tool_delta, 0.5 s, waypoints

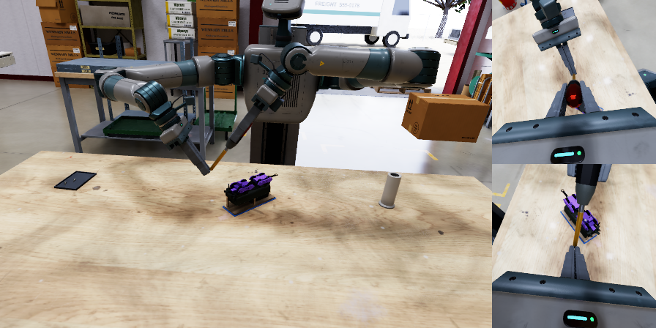R -108 425 827, 56 83 -3, -5 0 -100, 1. L -15 309 822, -56 83 3, 22 11 97, 30. Base. Camera 527, 2 44 90, 100 -4 0

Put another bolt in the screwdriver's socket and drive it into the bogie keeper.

R500500500500500500499 L500500499500499507490 B500500500
